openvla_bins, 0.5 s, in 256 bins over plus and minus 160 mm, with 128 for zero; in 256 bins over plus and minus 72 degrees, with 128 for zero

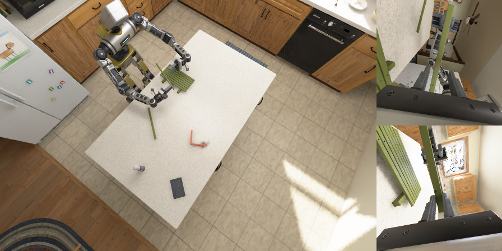R -152 -332 1352, 68 -70 24, 3 -30 -95, 17. L -159 -492 1398, -74 63 -23, 4 -30 -95, 44. Base. Camera 1364, 4 -30 -95

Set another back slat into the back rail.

128 128 129 128 128 128 0 121 133 126 128 128 128 101 128 128 128
